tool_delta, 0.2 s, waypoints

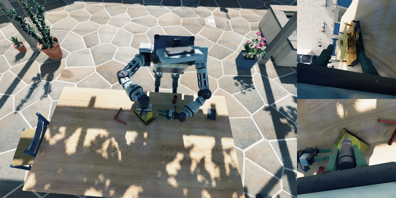R -28 1181 554, 2 100 1, -100 2 7, 34. L 109 1349 635, -94 17 28, 16 99 -5, 66. Base. Camera 2187, 0 86 50, 100 0 0

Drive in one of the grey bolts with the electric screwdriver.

R500500505499499500490 L500500500 B500500500
